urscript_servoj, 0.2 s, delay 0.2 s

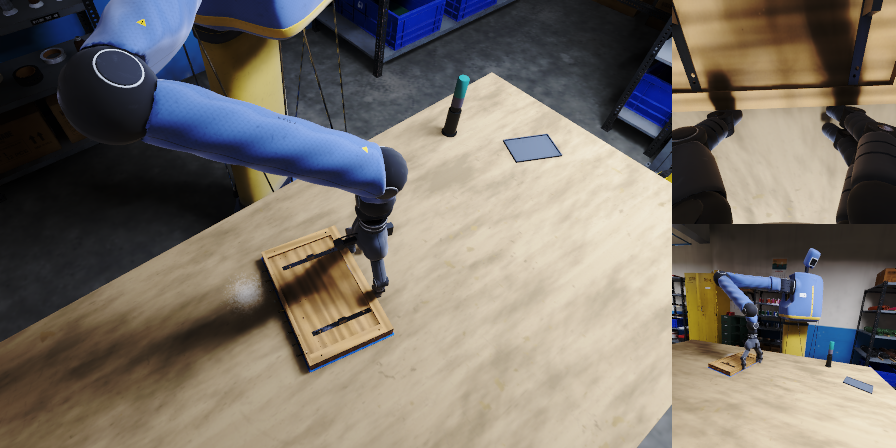R joints 82 72 -114 111 -61 -13 -10, 550 -521 29, 0 0 -100, -72 70 1, 110, tips 0 -67 176, 15 65 178, -15 65 178. Torso joints 799. Base. Camera 732 -1055 954, -27 53 -80, 89 45 1
servoj([1.4319, 1.2651, -1.9943, 1.9439, -1.0608, -0.2345, -0.1772])
rq_move(70)
set_thumb([0.000, -0.067, 0.176])
set_index([0.015, 0.065, 0.178])
set_middle([-0.015, 0.065, 0.178])
set_torso([0.799])
set_base([0.000, 0.000, 0.0000])

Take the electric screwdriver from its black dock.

servoj([1.4714, 1.2691, -1.9600, 1.9809, -1.1328, -0.2177, -0.1345])
rq_move(69)
set_middle([-0.015, 0.066, 0.178])
